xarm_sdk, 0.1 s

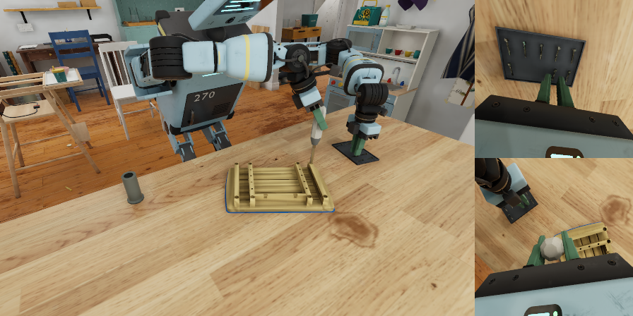R 596 91 187, 31 39 -87, 78 -63 0, 30. L 617 288 32, 0 0 -100, 93 -36 0, 13. Base. Camera 1020 -490 506, -70 46 -55, 56 83 -1
right.set_servo_cartesian([595.6, 90.9, 187.0, -179.9, -30.0, 51.2])
right.set_gripper_position(233)
left.set_servo_cartesian([617.1, 287.6, 32.0, -179.9, -0.2, 68.9])
left.set_gripper_position(100)
base.move(0.0, 0.0, 0.0)

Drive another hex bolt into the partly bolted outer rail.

right.set_servo_cartesian([595.4, 90.9, 188.3, -179.9, -30.1, 51.1])
right.set_gripper_position(0)
left.set_servo_cartesian([616.9, 288.1, 31.5, -179.9, -0.2, 68.9])
